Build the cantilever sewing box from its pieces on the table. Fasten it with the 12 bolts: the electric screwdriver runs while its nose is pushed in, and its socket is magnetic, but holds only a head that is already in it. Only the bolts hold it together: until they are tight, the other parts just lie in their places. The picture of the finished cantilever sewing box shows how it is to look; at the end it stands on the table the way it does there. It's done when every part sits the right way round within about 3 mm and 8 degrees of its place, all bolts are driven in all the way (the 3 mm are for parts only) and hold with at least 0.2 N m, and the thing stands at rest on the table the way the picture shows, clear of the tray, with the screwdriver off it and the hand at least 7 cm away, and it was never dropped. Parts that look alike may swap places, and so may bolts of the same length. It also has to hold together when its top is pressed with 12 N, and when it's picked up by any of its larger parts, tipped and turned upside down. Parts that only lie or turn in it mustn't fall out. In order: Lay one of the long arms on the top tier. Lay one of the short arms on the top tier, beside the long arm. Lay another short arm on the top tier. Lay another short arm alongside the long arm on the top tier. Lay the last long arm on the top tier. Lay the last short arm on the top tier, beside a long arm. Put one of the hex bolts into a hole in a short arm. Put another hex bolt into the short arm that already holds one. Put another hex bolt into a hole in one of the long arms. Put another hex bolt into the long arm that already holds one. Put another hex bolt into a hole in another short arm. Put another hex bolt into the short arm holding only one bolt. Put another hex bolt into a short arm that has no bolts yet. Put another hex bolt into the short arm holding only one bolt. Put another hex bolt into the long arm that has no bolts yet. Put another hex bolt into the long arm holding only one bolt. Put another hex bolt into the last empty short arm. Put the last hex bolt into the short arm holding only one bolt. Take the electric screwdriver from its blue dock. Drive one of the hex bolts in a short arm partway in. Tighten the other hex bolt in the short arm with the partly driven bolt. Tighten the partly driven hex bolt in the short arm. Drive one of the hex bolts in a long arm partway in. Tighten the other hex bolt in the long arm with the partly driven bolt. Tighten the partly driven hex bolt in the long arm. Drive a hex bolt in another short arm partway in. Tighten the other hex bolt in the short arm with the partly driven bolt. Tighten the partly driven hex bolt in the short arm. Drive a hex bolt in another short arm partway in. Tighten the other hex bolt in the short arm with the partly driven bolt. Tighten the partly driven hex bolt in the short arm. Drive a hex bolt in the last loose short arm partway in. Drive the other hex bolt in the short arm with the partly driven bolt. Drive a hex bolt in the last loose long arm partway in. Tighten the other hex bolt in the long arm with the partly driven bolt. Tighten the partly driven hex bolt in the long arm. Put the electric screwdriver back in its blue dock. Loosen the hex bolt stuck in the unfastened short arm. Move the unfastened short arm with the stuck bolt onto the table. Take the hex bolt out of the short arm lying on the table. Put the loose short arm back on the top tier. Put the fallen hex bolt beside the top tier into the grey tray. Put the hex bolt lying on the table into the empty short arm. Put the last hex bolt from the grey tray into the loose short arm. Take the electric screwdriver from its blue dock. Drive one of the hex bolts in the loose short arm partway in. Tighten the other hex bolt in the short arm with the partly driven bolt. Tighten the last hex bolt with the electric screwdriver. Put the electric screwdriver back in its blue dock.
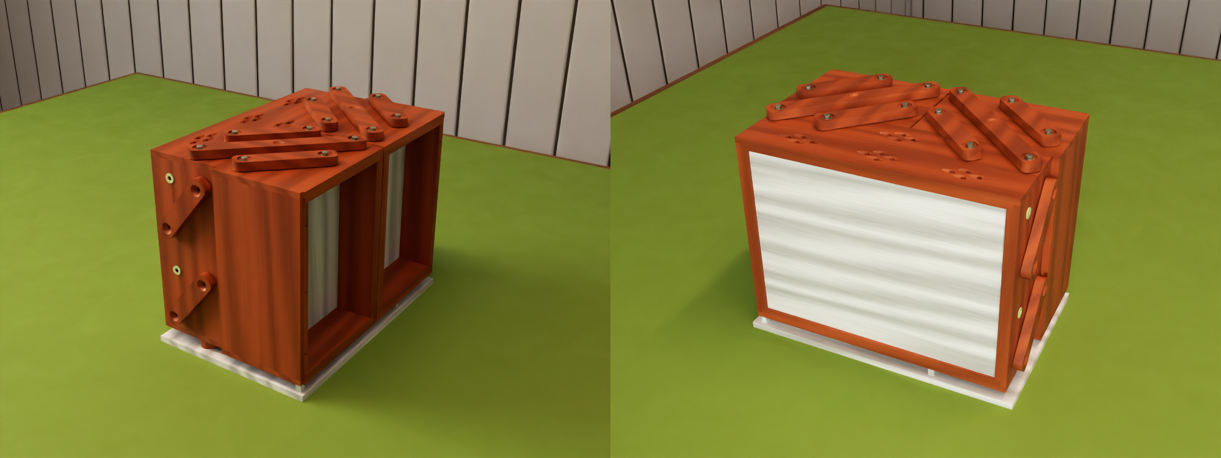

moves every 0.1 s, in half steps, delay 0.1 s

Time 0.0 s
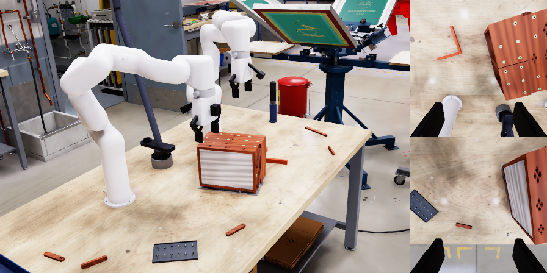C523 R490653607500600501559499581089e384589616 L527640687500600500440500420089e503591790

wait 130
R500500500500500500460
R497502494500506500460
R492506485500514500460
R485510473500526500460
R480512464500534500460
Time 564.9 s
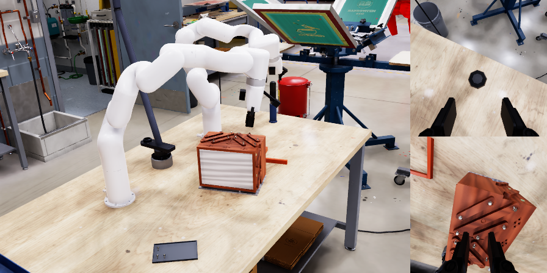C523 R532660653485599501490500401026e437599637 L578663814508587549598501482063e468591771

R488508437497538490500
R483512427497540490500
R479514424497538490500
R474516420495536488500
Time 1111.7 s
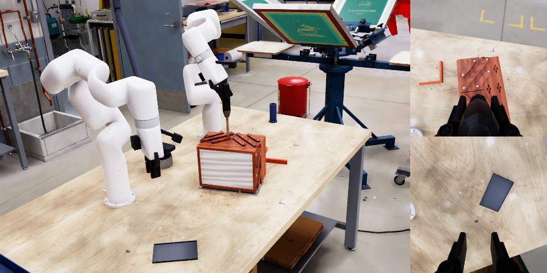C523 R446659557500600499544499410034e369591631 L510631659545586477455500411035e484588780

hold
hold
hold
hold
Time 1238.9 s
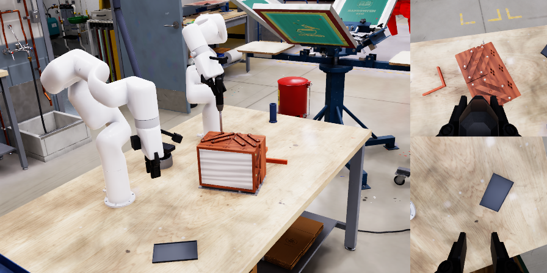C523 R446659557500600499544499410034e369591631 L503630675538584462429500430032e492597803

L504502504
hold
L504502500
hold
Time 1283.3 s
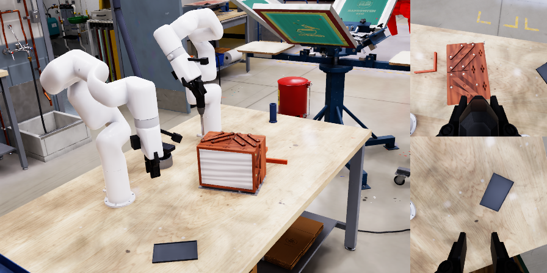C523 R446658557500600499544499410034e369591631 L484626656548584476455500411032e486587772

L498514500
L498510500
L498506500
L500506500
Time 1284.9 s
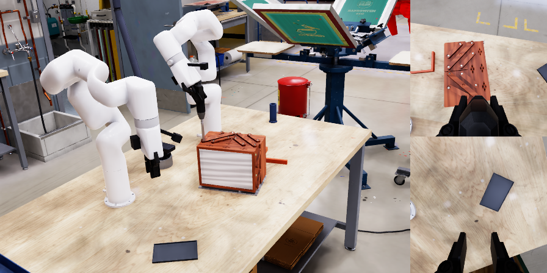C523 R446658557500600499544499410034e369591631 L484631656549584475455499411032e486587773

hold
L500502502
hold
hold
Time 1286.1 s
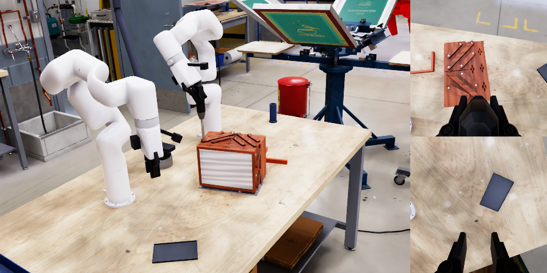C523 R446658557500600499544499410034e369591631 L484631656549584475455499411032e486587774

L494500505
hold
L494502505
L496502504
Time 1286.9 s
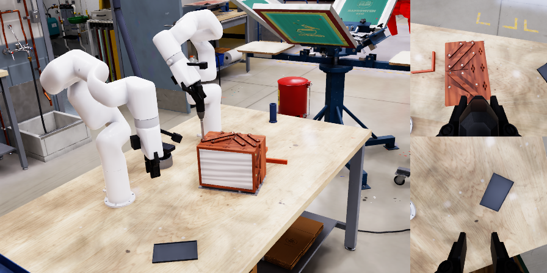C523 R446658557500600499544499410034e369591631 L484630657549583474455499411032e486587774

L502502500
L502502498
L500502498
L498502500
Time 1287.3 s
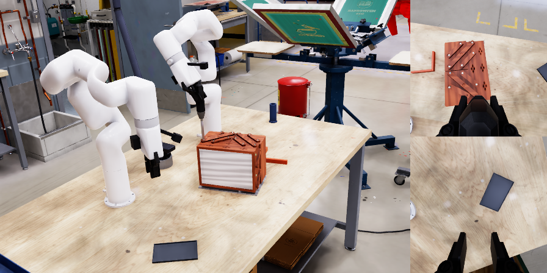C523 R446658557500600499544499410034e369591631 L484631657549584475455499411032e486587774

L496500502
hold
hold
hold
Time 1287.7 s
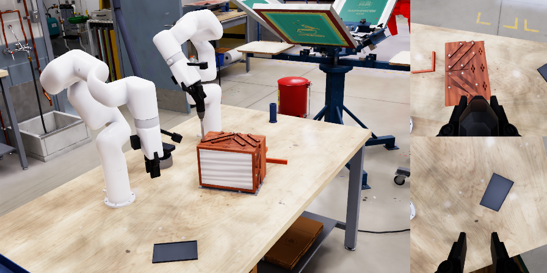C523 R446658557500600499544499410034e369591631 L484630657549584475455499411032e486587774

hold
hold
hold
hold
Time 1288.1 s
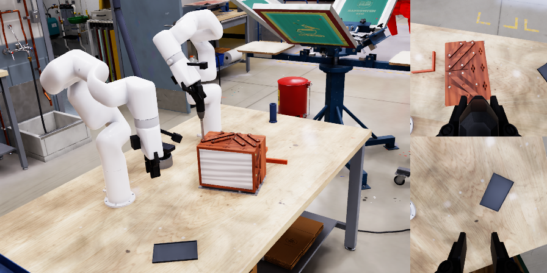C523 R446658557500600499544499410034e369591631 L484630657549584475455500411032e486587774

hold
hold
hold
L500502500
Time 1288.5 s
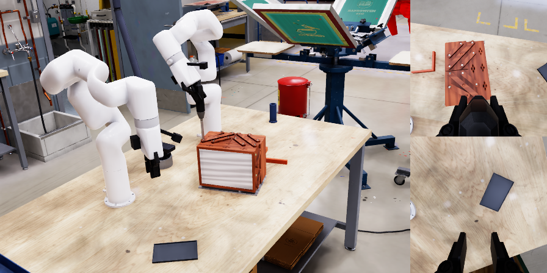C523 R446658557500600499544499410034e369591631 L484630657549584475455500411032e486587774

L502502500
hold
L502500500
L500500502
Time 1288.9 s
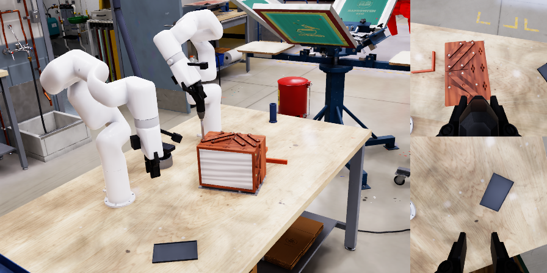C523 R446658557500600499544499410034e369591631 L484630657548584475455500411032e486587774

L498500502
hold
hold
hold
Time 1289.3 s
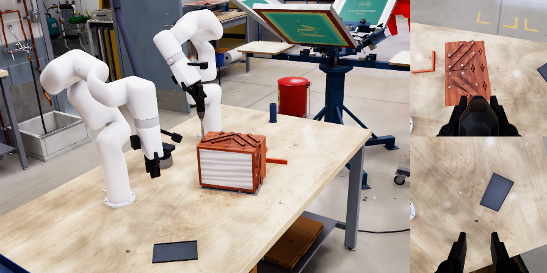C523 R446658557500600499544499410034e369591631 L484630657549584475455499411032e486587774

hold
hold
L498502502
hold
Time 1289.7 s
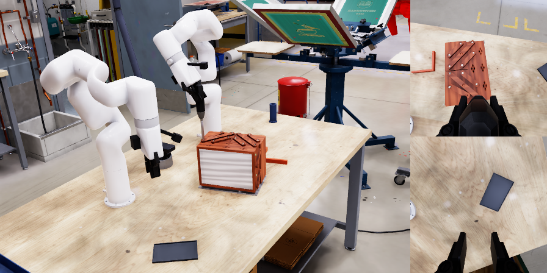C523 R446658557500600499544499410034e369591631 L484630657549584475455500411032e486587774

hold
hold
hold
hold
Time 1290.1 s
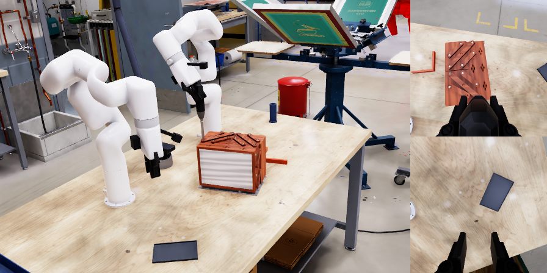C523 R446658557500600499544499410034e369591631 L484630657549584475455499411032e486587774

hold
hold
Le492500501
hold
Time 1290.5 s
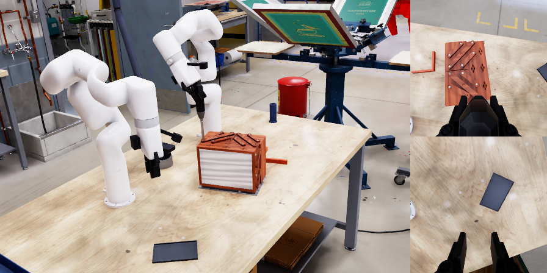C523 R446658557500600499544499410034e369591631 L484630657549584475455499411032e486587774

L500498500
L504494498
L504486496
L504478498
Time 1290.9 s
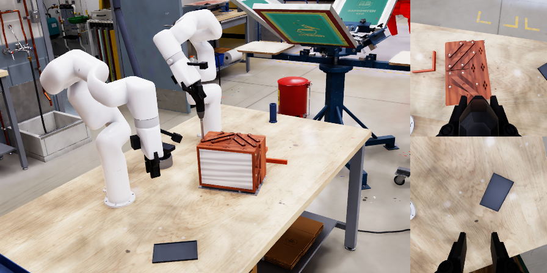C523 R446658557500600499544499410034e369591631 L484630657548584476455500411032e485587774

L500470498
L502470500
L502478500
L502488500
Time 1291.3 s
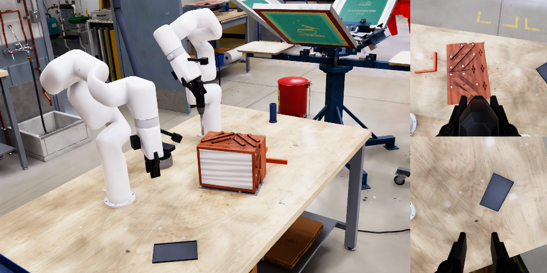C523 R446658557500600499544499410034e369591631 L484625656548585476455500411032e485587773

hold
hold
L498496500500502500500
hold
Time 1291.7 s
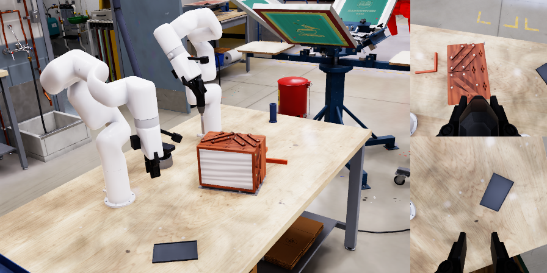C523 R446658557500600499544499410034e369591631 L484625656548584476455500411032e485587773

hold
hold
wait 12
L500500500
L500506500
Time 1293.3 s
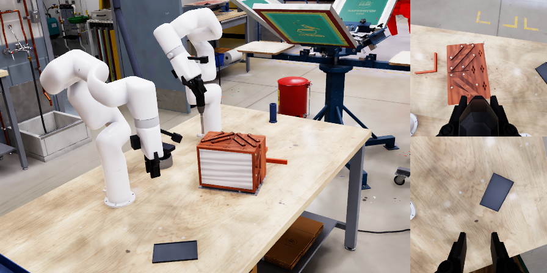C523 R446658557500600499544499410034e369591631 L484625656548585476454500411032e485587773

L500512500
L500516500
L500516500
L500514500
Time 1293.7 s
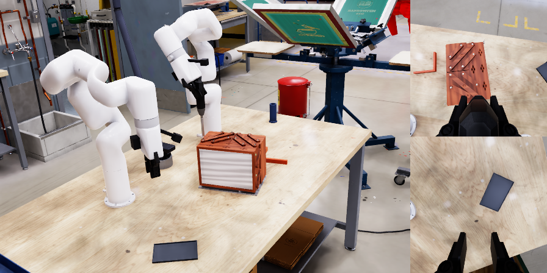C523 R446658557500600499544499410034e369591631 L484627656548585476454500411032e485587773

L500508500
L498508500
L498506500
L498504500
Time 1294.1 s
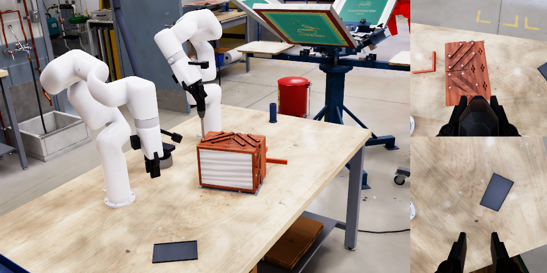C523 R446658557500600499544499410034e369591631 L484630656548585476454500411032e485587773

L500502500
L500504500
L500506500
hold
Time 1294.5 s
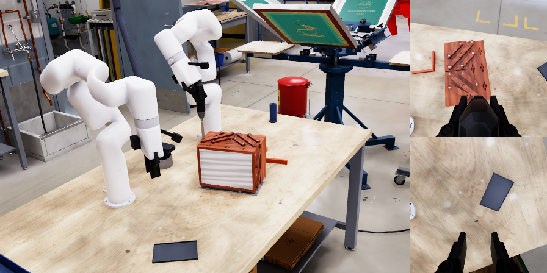C523 R446658557500600499544499410034e369591631 L484630656548584475454500411032e485587774

hold
hold
hold
hold
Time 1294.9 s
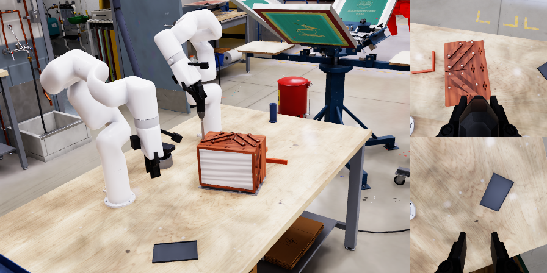C523 R446658557500600499544499410034e369591631 L484630656548584475454500411032e485587774

L500502502
hold
hold
hold
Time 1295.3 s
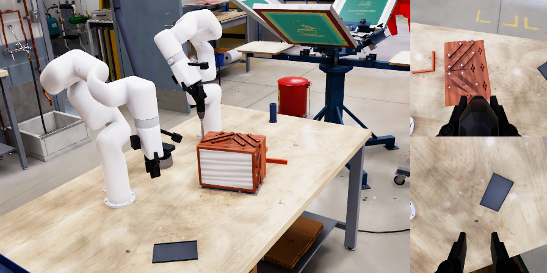C523 R446658557500600499544499410034e369591631 L484630656548584475454500411032e485587774

L500500500
hold
L500502500
hold
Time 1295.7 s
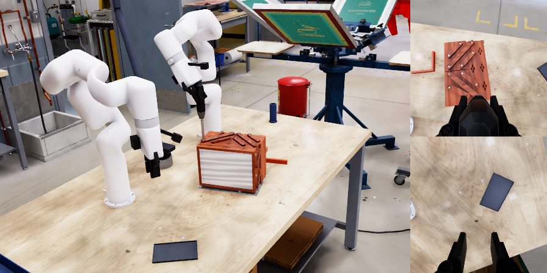C523 R446658557500600499544499410034e369591631 L484630656548584475454500411032e485587774

hold
hold
hold
hold
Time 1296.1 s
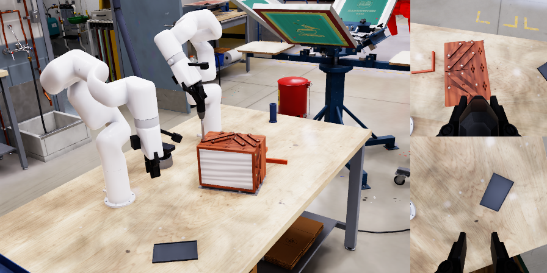C523 R446658557500600499544499410034e369591631 L484631656548584475454500411032e485587774

hold
hold
L496500502
hold
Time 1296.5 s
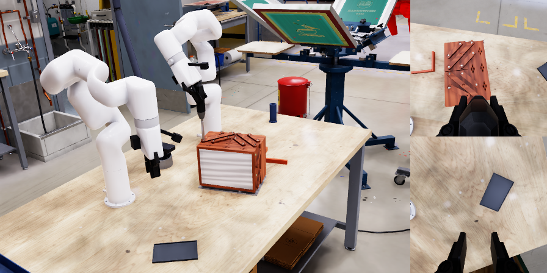C523 R446658557500600499544499410034e369591631 L484631656548584475454500411032e485587774

L494502505
hold
L496500504
L498500504
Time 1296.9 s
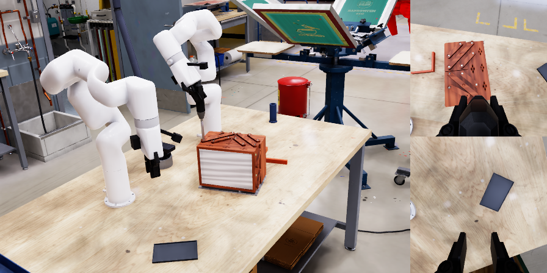C523 R446658557500600499544499410034e369591631 L484631657549583474454500411032e485587775

L500502504
L502502504
L502502502
L502502500
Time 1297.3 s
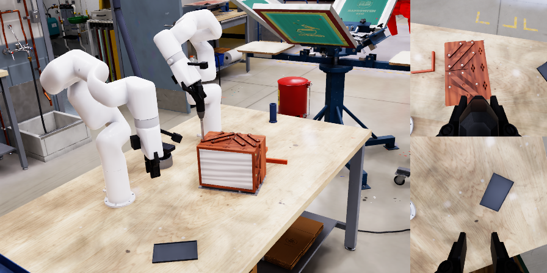C523 R446658557500600499544499410034e369591631 L484630657548584474454499411032e485588775

L502502496
hold
hold
L496500502
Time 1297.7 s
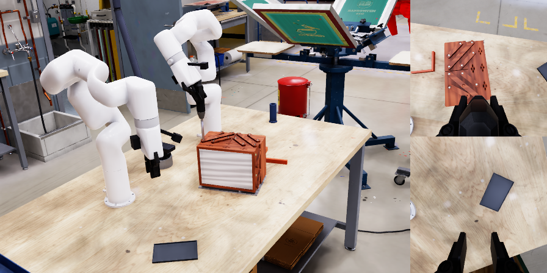C523 R446658557500600499544499410034e369591631 L484630657548584475454500411032e485587774

hold
hold
hold
hold
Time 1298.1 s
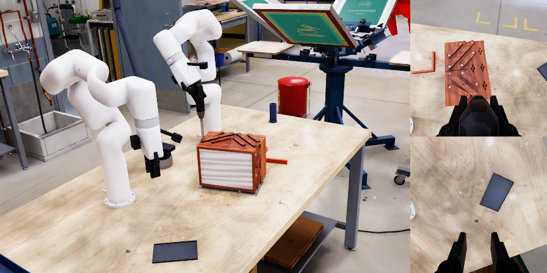C523 R446658557500600499544499410034e369591631 L484630657548584475454500411032e485587775

hold
L500500502
hold
hold
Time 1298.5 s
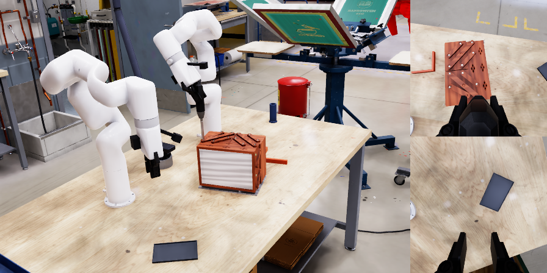C523 R446658557500600499544499410034e369591631 L484630657548584475454500411032e485587774

hold
hold
L502502500
hold
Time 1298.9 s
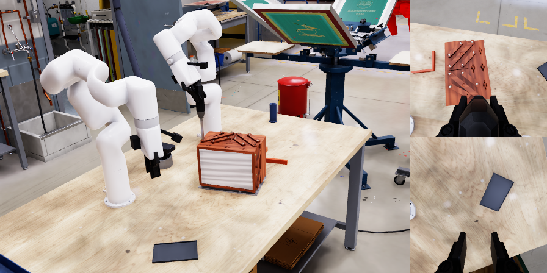C523 R446658557500600499544499410034e369591631 L484630657548584475454500411032e485587775

hold
L500500500
hold
hold
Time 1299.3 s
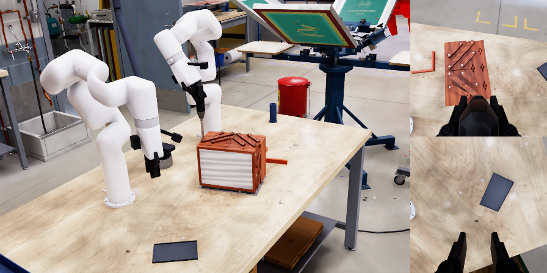C523 R446658557500600499544499410034e369591631 L484630657548584475454500411032e485587775

hold
hold
L500502502
hold
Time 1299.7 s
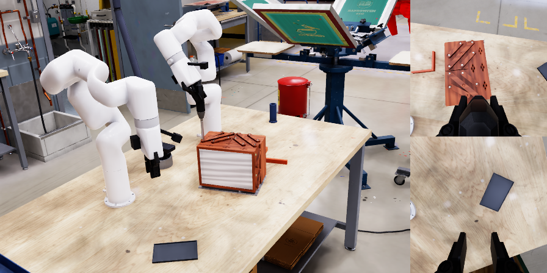C523 R446658557500600499544499410034e369591631 L484630657548584475454500411032e485587774

hold
hold
hold
hold
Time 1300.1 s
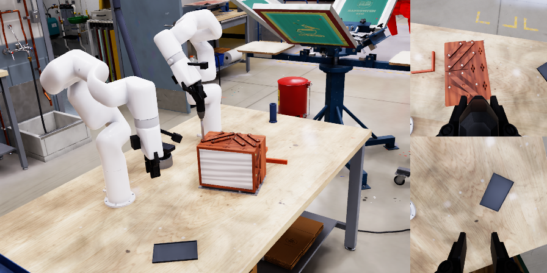C523 R446658557500600499544499410034e369591631 L484630657548584475454499411032e485587775

hold
hold
hold
L500498500
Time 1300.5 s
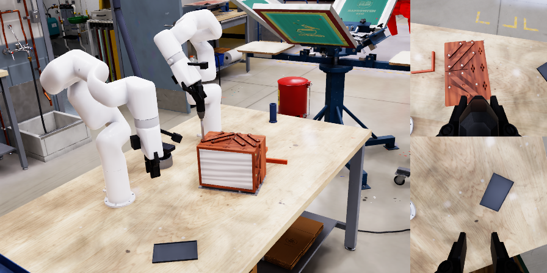C523 R446658557500600499544499410034e369591631 L484630657548584475454499411032e485587775

L502492498
L502484496
L502476496
L500470498
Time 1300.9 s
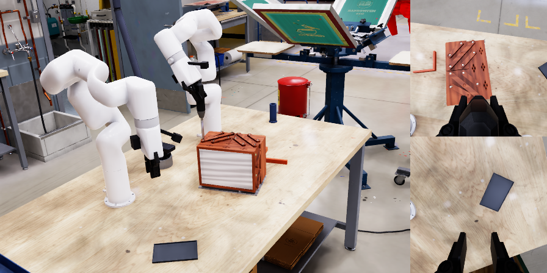C523 R446658557500600499544499410034e369591631 L484629656548585476454501411032e485587774

L500472500
L502478500
hold
L500496500
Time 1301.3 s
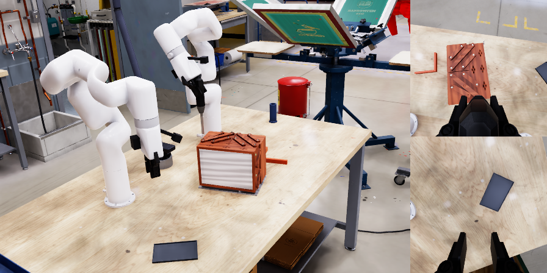C523 R446658557500600499544499410034e369591631 L484624656547585476454500411032e485587773

hold
hold
hold
hold
